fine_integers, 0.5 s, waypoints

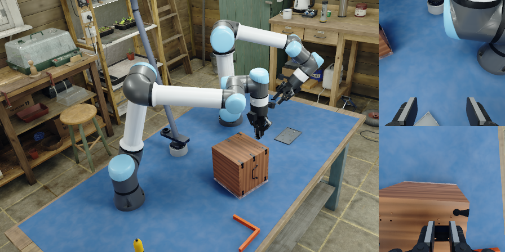R 480 57 282, -1 3 -100, 98 -17 -2, 17. L 369 434 237, -48 -51 -72, -72 69 -1, 58. Camera 1166 -1089 1183, -59 60 -54, 75 65 -10
48040,5684,28170,-23822,-19966,-203,1685,36943,43374,23717,9378,-22156,4009,5787

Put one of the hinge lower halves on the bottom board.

48459,4958,25743,-24681,-19075,239,925,31609,51632,19822,17842,-18870,2292,5787
